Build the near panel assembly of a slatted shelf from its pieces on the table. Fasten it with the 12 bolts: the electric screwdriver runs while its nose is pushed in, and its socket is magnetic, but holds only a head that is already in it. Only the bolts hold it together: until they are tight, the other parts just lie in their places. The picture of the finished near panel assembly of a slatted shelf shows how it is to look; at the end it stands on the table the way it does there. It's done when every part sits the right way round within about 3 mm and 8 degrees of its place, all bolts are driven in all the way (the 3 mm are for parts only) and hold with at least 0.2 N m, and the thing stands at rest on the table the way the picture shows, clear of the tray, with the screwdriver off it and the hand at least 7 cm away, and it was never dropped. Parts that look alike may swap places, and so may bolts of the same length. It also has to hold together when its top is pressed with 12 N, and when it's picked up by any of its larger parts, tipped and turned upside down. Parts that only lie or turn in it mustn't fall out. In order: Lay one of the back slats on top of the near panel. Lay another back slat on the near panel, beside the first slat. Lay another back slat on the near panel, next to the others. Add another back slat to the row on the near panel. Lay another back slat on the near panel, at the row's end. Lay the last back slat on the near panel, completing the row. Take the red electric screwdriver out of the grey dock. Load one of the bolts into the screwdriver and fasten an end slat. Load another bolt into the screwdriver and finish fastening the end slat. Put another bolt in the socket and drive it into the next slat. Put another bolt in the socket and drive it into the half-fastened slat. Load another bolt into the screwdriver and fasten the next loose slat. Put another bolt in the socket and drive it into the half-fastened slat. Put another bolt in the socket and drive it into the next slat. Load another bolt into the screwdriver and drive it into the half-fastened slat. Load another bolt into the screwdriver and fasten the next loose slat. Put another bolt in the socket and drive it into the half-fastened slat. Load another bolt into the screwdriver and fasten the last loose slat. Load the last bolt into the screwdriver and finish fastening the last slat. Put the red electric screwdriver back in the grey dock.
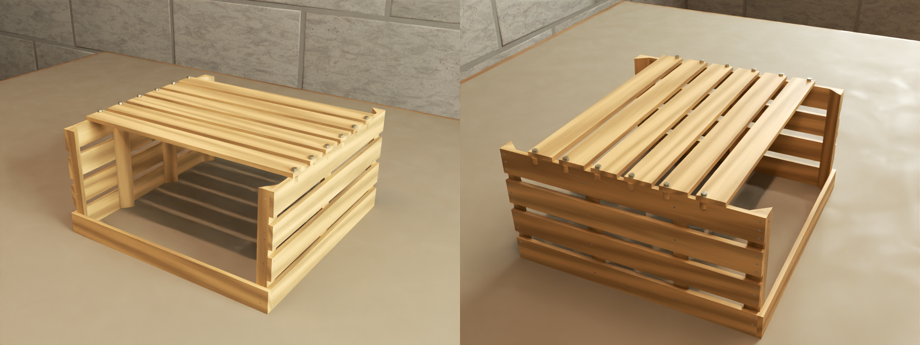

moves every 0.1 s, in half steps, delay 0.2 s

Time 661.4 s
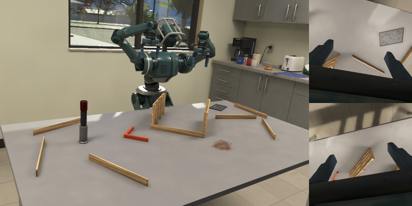C517 R496566722500600500582500557110e435538757 L587576739500600500582500557110e612554802

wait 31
R500496500 L500496500
R500484500e500484500 L500484500e500484500
R500468500e500468500 L500468500e500468500
R500458500e498456499 L500458500e502458501
R500460500e498458499 L500460500e502458501
R500470500 L500470500
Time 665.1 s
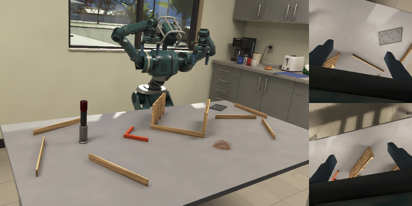C517 R496560722500600500582500557110e435532757 L587570739500600500582500557110e612548802

hold
hold
hold
hold
hold
hold
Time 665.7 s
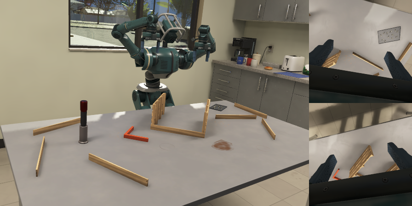C517 R496556722500600500582500557110e436529757 L587566739500600500582500557110e612544802

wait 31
R498500499500502500500 L504502502500498500500
R495500497501506498460 L508506502500496500460
R483502494501518494460 L517518506502490501460e520496514
R471506487502532487460 L525530513504482502460e530494524
R459510484505546482460 L537542521503474504460e543494535
R452514480506556479460 L548554524504468505460e546494546
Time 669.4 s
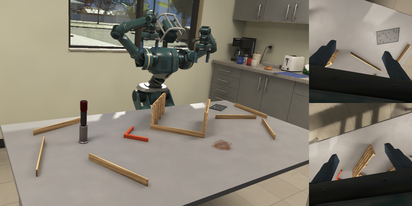C517 R493557720505600501589495545089e432531758 L590570740500600501578499563090e616544805

R453520478509558478460e453546517 L554558525504466505460
R456524480512558477460 L554556523504468505460e545514534
R464530482516558477463 L554558521503470504462
R471538478521558477500e464566500 L557564520503472504500
R480544478525558477500 L560566524503472504500
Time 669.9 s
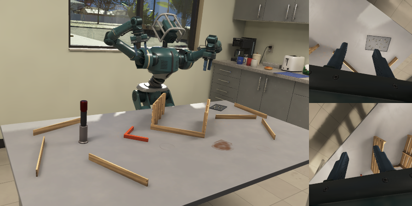C517 R481563715527596502596473493044e419546760 L604585747496600503556500583045e628546815

R489546481528556476500e475562501 L559562530502472505500
R506548480532554476500e481546502 L557560529502474505500
R521550481536552478500 L555562524503476504500
R541550481541548481500 L555564519503476504500
R556546482545544482500 L555564519502474505500
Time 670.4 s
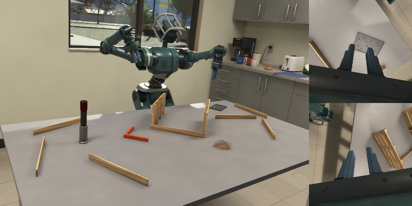C517 R480575709551586508570464439025e413561760 L620602754491599504534500594025e639555825

R564538488542538488500e515514471 L552560522500474504500
R567528492536530491500 L544558520501476503500
R570520495534526495500 L541554521501478503500
R578516501535524498500 L547558522500476504500
R588510509533522501500 L553562525500472504500
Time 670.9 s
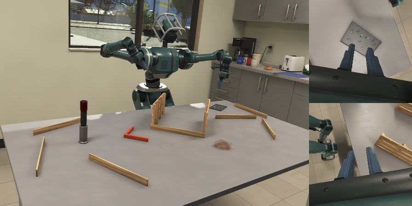C517 R497585706564575519542488410025e417562753 L632618759486599502512500599025e645564833

R593508516533520506500 L555566524500468504500
R596506524533520510500 L554564523500466504500
R597502529530520515500 L546554519500470504500
R598498532526520520500 L537538516500476504500
R595494533522522523500 L523522512498484504500
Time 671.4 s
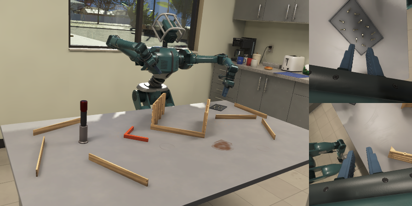C517 R521587710563572530523520405025e433543746 L646635765482598497483500599025e649572841

R591490533518524527500 L511512505499492502500
R586492535513530531500e584446498 L504504502
R580496536510536534500e576460501
R569496533504542536500e570462509
R558492523497548537500e566460516
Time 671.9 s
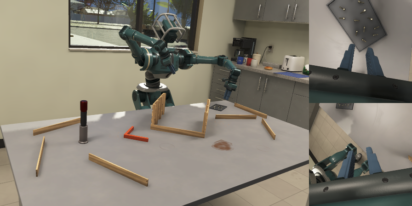C517 R545586719549583527490536407025e455528744 L650638767480598495476500597025e650574843

R543492513492554534500e547480504
R527492500487558529500e529504488
R512488486482558522500e518512482
R503484477479558519500e514512485
R491476469478560513500e510508489
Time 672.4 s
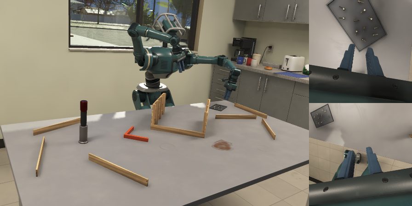C517 R555584722530595499439519423025e467524744 L650638767480598495476500597025e650574843

R483468462475560510500e506506492
R478466464475554505500e502502496
R477472470480544503500e500500500
R483482480488528501500
R493490487493514501500e500500500
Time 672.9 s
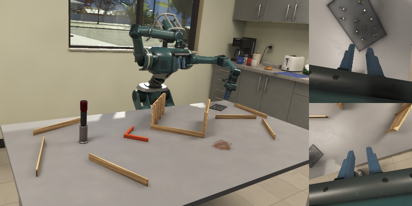C517 R551576713514594468408500461025e469525742 L650638767480598495476500597025e650574843

hold
hold
hold
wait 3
B505496500
B513491500
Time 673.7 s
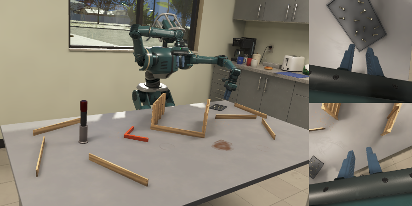C517 R550575712512593464406499466025e469525742 L650638767480598495476500597025e650574843

B521484500
B529478501
B535473501
R499502497 B540470501
B544467501
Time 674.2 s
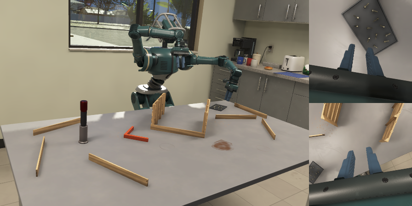C517 R549575697512593464406499466025e468525727 L649638752480598495476500597025e649574828

B547465501
B547465501
B546466501
B543467501
B539470500
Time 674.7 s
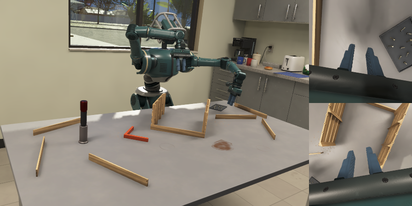C517 R548575666512593464406499466025e467525696 L648638722480598495476500597025e647574798

B534474500
B528480501
B520485501
B512491500
hold
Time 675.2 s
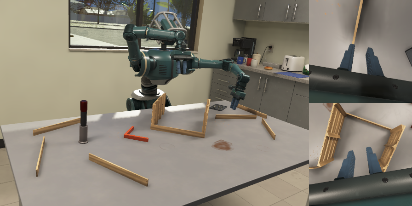C517 R547575644512593465406499466025e466525674 L647638701480598496475499597025e646574777

hold
hold
hold
hold
hold
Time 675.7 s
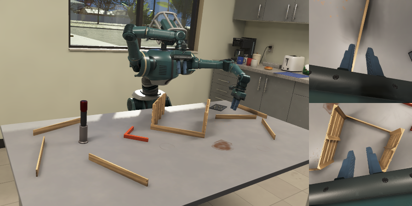C517 R547575644512593464406499466025e466525673 L647638700480598495475500597025e646574776

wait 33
L502500501
L508502502
L514504503
L521506502
L529510501
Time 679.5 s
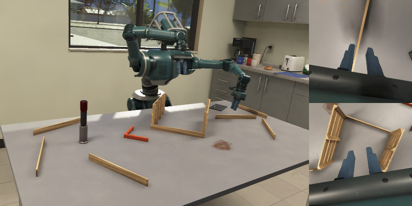C517 R547575643512593464406499466025e466525673 L648638700480598495475500597025e646574776

L529516501
L526524502500502500500
L518534500
L510542498
L504542500
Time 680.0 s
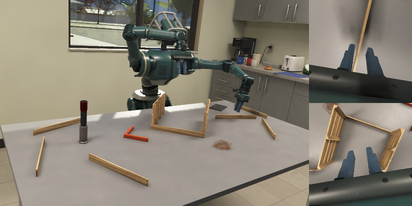C517 R547575643512593464406499466025e466525673 L654643700480598495476500597025e646577774

L499538502
L497528501
L498516499
L501506498
L500502500
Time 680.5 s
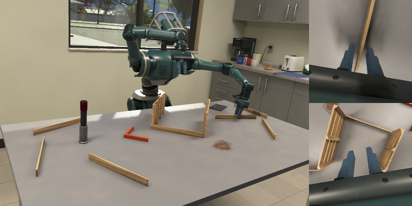C517 R547575643512593464406499466025e466525673 L655652700480598496476500597025e646581773

hold
L500500500500500500474
L500500500
hold
hold
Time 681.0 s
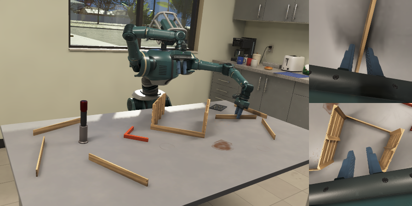C517 R547575643512593464406499466025e466525673 L655653700480598495476500597016e646581773

hold
hold
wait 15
L500494500
L500484500
L500470500
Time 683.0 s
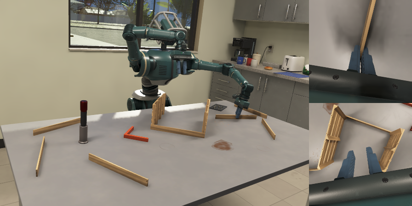C517 R547575643512593464406499466025e466525673 L655653700480598496476500597004e646581773

L498456499
L495442497
L487430495
L479420494e498460504
L473414491
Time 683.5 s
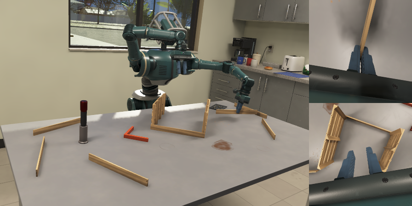C517 R547575643512593464406499466025e466525673 L654640699480598495476500597004e646576774

L470414485
L465414480
L459412479
L454414476
L448422474
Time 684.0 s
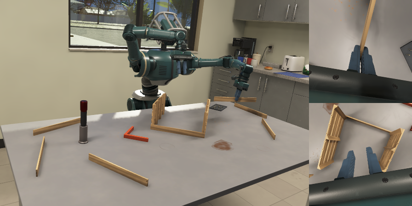C517 R547575643512593464406499466025e466526673 L645616695480598495476500597004e644566772

L441432470498500499500
L433442464494502499500
L427450458486504497500e485470481
L421460453475508496500
L415470450464510495500
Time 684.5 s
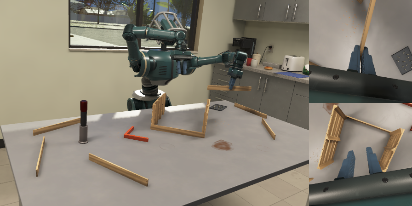C517 R547575643512593464406499466025e466525673 L628599686482598491477505597004e640557766

L415480448456512493500
L412488444451514495500
L407498439448514496500e502506501
L408506438448514496500
L415512443450514497500
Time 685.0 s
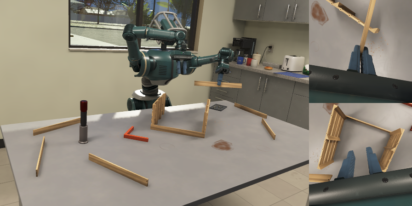C517 R547575643512593464406499466025e466525673 L605594672484588455490544589004e640556766

L421516448453514499500
L423518452455512500500
L422522451456512502500
L417528451454514501500
L414530449452514502500
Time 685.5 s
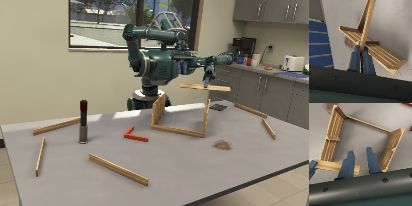C517 R547575643512593464406499466025e466525673 L583598658478562425500577564004e639563759

L415526448450514506500
L427522449452514507500
L445518458459512506500
L456516468466510505500e463632488
L461516471469508504500e444662500
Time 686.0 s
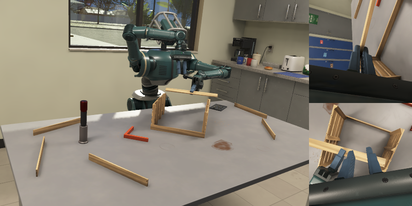C517 R547575643512593464406499466025e466525673 L562604645465526410502596527004e633590748

L464520466469508504500e419672506
L468526461470506505500e408642505
L478532464479504505500e423590501
L485534472489502503500
L491528482
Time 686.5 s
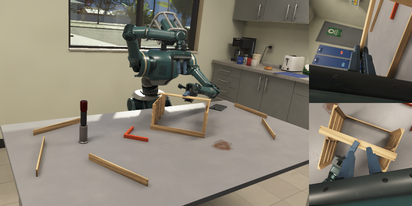C517 R547575643512593464406499466025e466525673 L553610636458501409499600502004e615625748

L494520490e480516499
L498512495
L497506496
L498502499
hold
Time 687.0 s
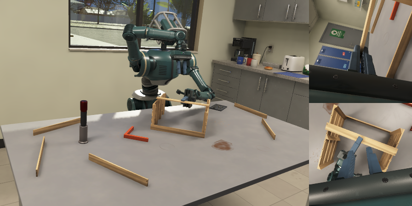C517 R547575643512593464406499466025e466525673 L552614633458499409498600500004e610629747

hold
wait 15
L501502498
L499504497500498500500e487512503
L499508497
L499510497500498500500e484516505
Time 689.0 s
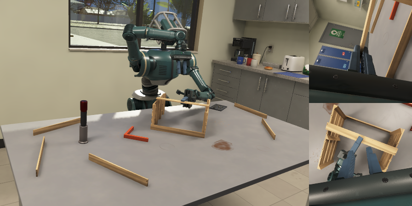C517 R547575643512593464406499466025e466525673 L551615633458500409498600500004e609629747

L501508498
L501506498
L501504498e492508503
hold
hold
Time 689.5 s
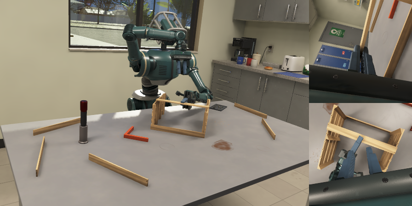C517 R547575643512593464406499466025e466525673 L551617632459500409498600500004e606632748

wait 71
L500500500500500500518
hold
hold
hold
hold
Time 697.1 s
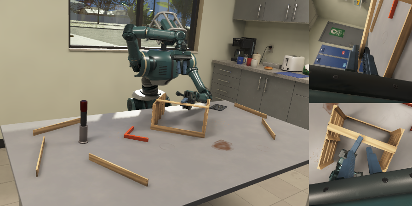C517 R547575643512593464406499466025e466525673 L551617632459500409498600500019e606632748

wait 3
L502500501
L501500503
L501498512e494512512
L503498524
L506496537e494528533
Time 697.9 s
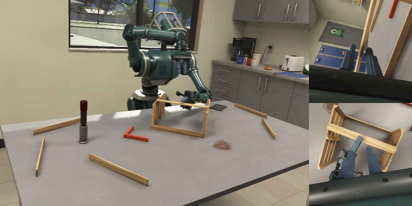C517 R547575643512593464406499466025e466525673 L552617633459500409498600501022e606633749

L509498545
L513492549500500500503e503526542
L522478549
L528458546
L536442539
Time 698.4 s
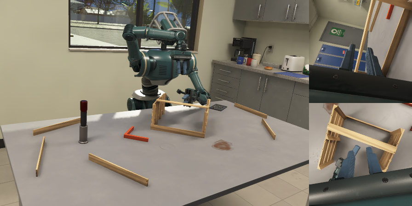C517 R547575643512593464406499466025e466525673 L555614645459500409498600501025e607640759

L545436534
L552440531
L556448526505496503500
L561458522512492508500
L567470518520486514500
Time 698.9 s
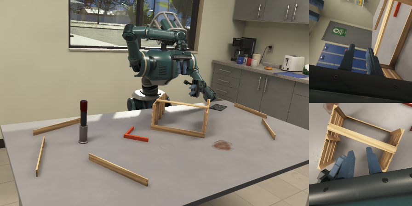C517 R547575643512593464406499466025e466525673 L568599655460501408497600502025e619634764

L576480514532476521500
L580490511541468530500
L577500508544464536500
L576512505544464541500
L572518503542464541500
